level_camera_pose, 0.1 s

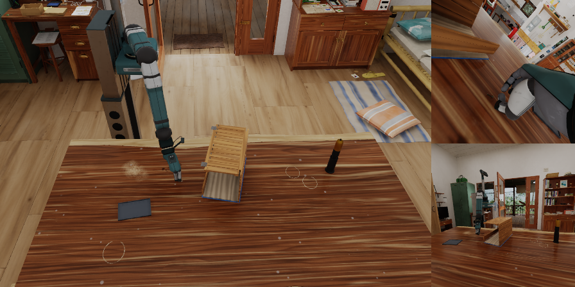R -174 1255 1067, 7 99 -11, 32 -13 -94, 0, tips 18 36 106, 18 58 108, 6 44 74. Base. Camera 1282, 1 69 73, 100 -1 0
R456814517507599489532487406000t500500500i500500500m500500500 B500500500

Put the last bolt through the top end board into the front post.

R457814517507599489532487406000
